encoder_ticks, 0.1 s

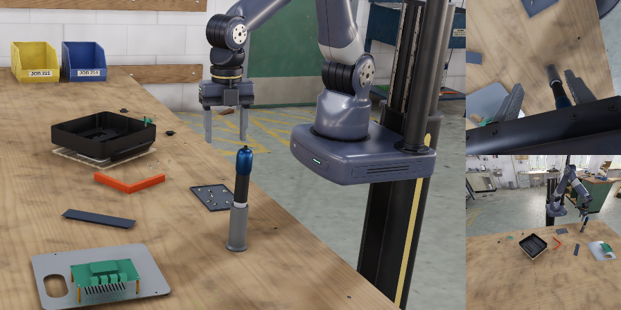R joints -22 34 85 4 63 -60, 476 184 228, -5 4 -100, -99 16 5, 66. Torso joints 528. Base. Camera 1024 1420 664, -39 -86 -33, -92 39 8
1795,2439,3010,2090,2763,1363,66,528,0,0,2048

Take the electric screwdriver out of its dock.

1727,2444,2960,2069,2798,1385,69,528,0,0,2048
